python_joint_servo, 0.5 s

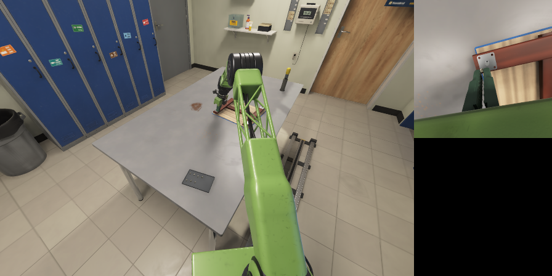R joints 2 60 66 12 47 -56, 1112 6 37, 13 14 -98, 73 -69 0, 6. Torso joints 580. Base. Head -5 42. Camera 23 187 748, 74 -7 -67, -9 -100 0
arm.servo_j([0.029, 1.044, 1.157, 0.204, 0.816, -0.975])
arm.gripper.move(0.006)
torso.move(0.580)
base.move(0.000, 0.000, 0.000)
head.move(-0.089, 0.733)

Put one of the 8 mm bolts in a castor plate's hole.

arm.servo_j([0.029, 1.047, 1.157, 0.204, 0.812, -0.975])
arm.gripper.move(0.000)
head.move(-0.086, 0.734)
